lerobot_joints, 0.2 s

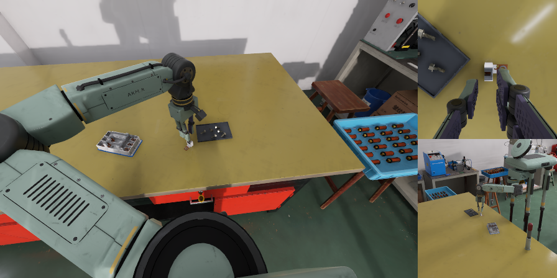R joints -64 106 86 117 -106 -86 -99, 651 25 74, 0 0 -100, -71 70 -1, 22. Torso joints 574. Base. Camera 232 -8 538, 63 -7 -77, -11 -99 0
{"j1.pos": -63.9, "j2.pos": 105.9, "j3.pos": 85.9, "j4.pos": 117.4, "j5.pos": -106.1, "j6.pos": -86.2, "j7.pos": -99.0, "grip.pos": 18, "t1.pos": 573.6, "forward.pos": 0.0, "left.pos": 0.0, "turn_left.pos": 0.0}

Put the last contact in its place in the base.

{"j1.pos": -64.0, "j2.pos": 105.8, "j3.pos": 86.0, "j4.pos": 117.5, "j5.pos": -105.9, "j6.pos": -86.1, "j7.pos": -99.1, "grip.pos": 18, "t1.pos": 573.6, "forward.pos": 0.0, "left.pos": 0.0, "turn_left.pos": 0.0}
